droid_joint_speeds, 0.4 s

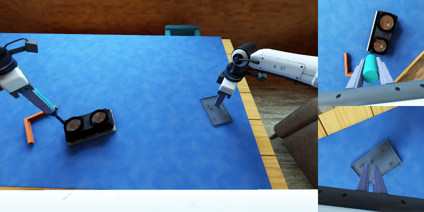R joints 75 37 -98 70 -96 70 155, 542 -268 38, 0 0 -100, -86 51 0, 9. L joints 95 70 -103 101 -90 81 -15, 436 389 173, -1 0 -100, -72 -69 1, 33. Torso joints 408. Base. Head 0 56. Camera 141 0 605, 56 0 -83, 0 -100 0

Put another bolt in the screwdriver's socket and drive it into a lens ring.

[0.02, 0.01, 0.00, 0.02, 0.00, 0.02, 0.01, 0.92, 0.17, -0.03, -0.19, -0.01, 0.05, -0.05, 0.00, 1.00, -0.009, 0.000, 0.000, 0.000, 0.00, 0.00]
